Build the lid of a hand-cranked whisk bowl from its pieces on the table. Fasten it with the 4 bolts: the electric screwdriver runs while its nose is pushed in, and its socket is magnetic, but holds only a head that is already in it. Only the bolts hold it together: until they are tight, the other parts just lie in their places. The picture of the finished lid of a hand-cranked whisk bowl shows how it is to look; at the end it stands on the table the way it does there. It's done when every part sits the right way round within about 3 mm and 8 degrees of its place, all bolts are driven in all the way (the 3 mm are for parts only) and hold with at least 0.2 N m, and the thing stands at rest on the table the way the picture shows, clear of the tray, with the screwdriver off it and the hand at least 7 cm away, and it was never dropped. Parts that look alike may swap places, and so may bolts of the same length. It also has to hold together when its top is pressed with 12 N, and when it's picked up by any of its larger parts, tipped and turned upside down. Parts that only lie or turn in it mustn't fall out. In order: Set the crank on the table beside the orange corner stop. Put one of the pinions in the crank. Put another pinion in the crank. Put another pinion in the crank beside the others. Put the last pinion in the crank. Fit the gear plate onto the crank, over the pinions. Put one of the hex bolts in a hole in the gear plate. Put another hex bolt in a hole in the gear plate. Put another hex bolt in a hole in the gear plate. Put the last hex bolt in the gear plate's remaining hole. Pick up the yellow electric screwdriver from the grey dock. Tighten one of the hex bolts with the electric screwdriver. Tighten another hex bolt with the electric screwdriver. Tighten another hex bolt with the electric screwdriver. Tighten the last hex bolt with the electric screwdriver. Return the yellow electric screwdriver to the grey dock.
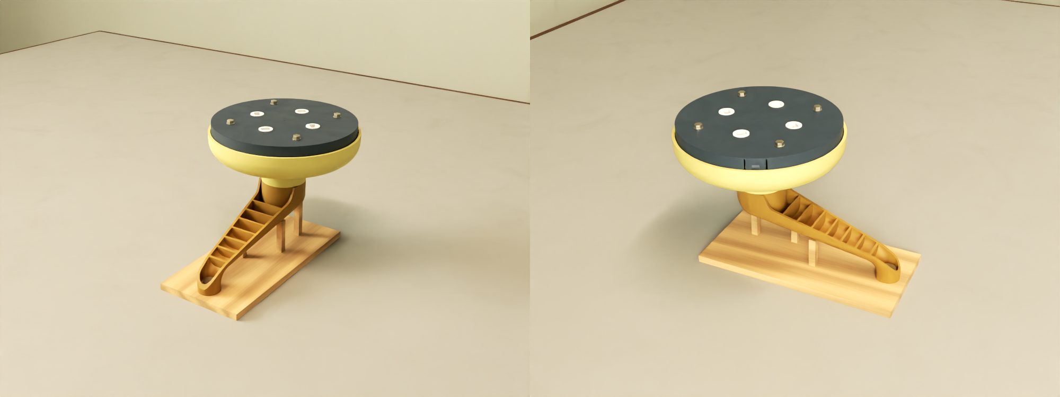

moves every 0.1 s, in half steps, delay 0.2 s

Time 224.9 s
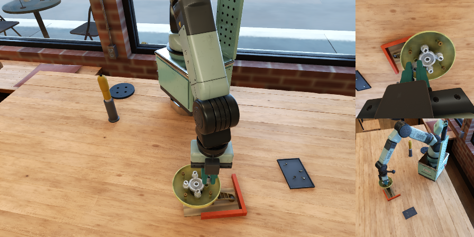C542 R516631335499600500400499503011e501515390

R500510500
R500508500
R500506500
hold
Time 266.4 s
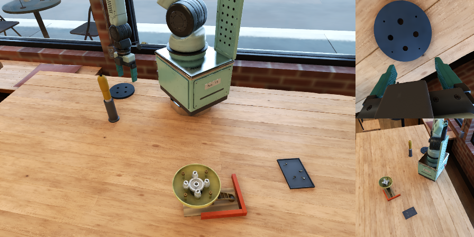C542 R430654500497600496420500559086e443514504

R500500491507538492497
R500500491507538492500
R501500493505538491497
R500500491505538491500
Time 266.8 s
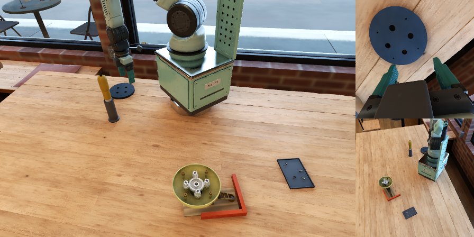C542 R430654498501600501438500578080e438514495

R500500491505538491497
R500500491505538491500
R500498491504538489497
R498498490502538490500
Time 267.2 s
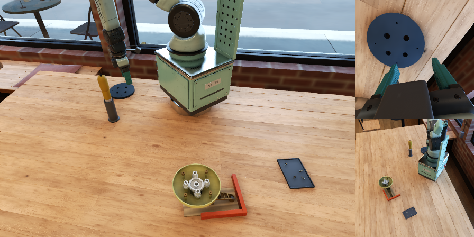C542 R431654497508600503462500592074e434515485

R500500489502538490497
R499502492502536490500
R500500491501538488497
R498500490500538489500
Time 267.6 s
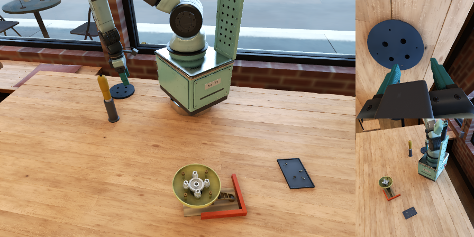C542 R430654495515599502488500599068e431517474

R498500490500538489497
R496500491498538490500
R498500490498538490497
R499500492498536490500
